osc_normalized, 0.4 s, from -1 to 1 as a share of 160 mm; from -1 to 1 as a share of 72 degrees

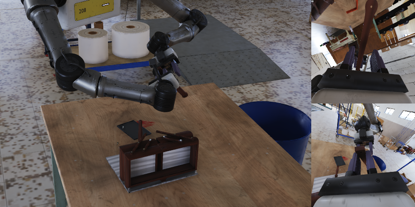R 501 -42 449, -68 73 2, 61 56 56, 17. L 450 64 401, 79 -43 -43, 61 56 56, 42. Base. Camera 1549 -1257 1174, -59 66 -46, 74 67 2

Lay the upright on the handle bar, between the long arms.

[0.000, 0.000, 0.000, 0.000, 0.000, 0.000, 1.00, 0.054, -0.036, -0.019, 0.000, 0.000, 0.000, 0.10, 0.000, 0.000, 0.000]
